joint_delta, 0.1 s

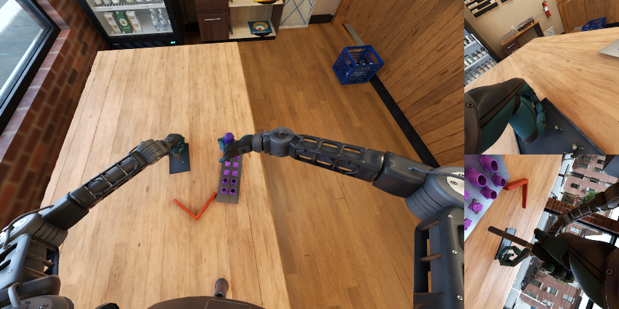R joints 82 35 -106 99 -4 23 -4, 507 90 194, 59 75 -31, -79 61 -3, 0, tips 66 95 79, 21 30 72, 5 27 65, -12 29 63. L joints 19 55 -42 103 30 -48 46, 540 296 0, 5 -9 -99, -100 1 -5, 0, tips 18 -39 106, 19 -54 108, 6 -43 74, -10 -40 66. Torso joints 325. Base. Head 7 66. Camera 220 7 706, 41 5 -91, 12 -99 0

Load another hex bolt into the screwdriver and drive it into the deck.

R504499497500500500504500t498501501i500500495m500503496r500503496 L502500497498507501493500t500498498i500504498m500500498r500500498 B500500500
